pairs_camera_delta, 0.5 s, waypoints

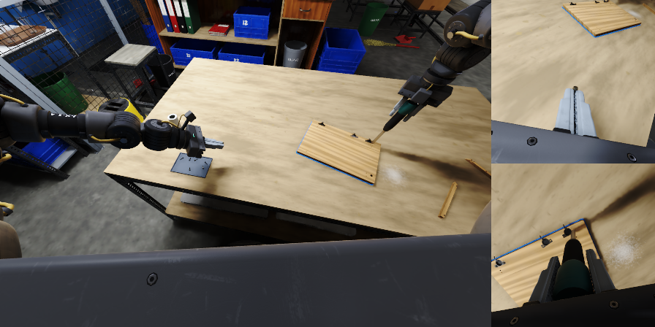R 564 -177 597, 1 54 84, 75 56 -37, 36. L -97 -69 613, 80 8 59, 31 80 -52, 2. Base. Camera 575, 0 -54 -84

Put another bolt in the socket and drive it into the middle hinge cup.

R: position x=+2 y=-4 z=-6 rotation rx=+0.0 ry=-0.3 rz=+0.2 grip=-36 | L: position x=+0 y=+0 z=+1 rotation rx=+0.0 ry=+0.0 rz=+0.0 grip=-2 | base forward=+0 left=+0 turn_left=+0.0
